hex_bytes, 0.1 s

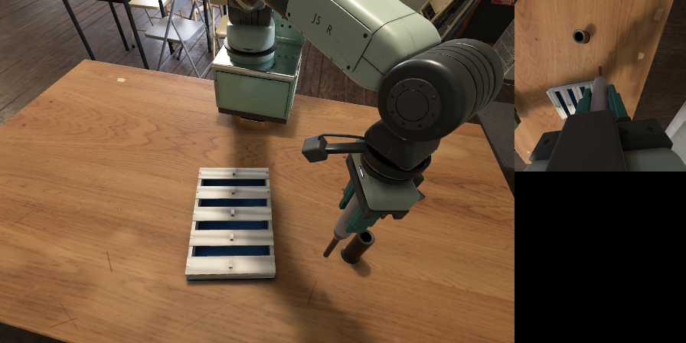R 162 353 195, 0 100 -1, 2 -1 -100, 30. Camera 651, 3 79 62, 100 -4 0

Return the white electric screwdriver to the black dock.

8F07987C4800800800FFF
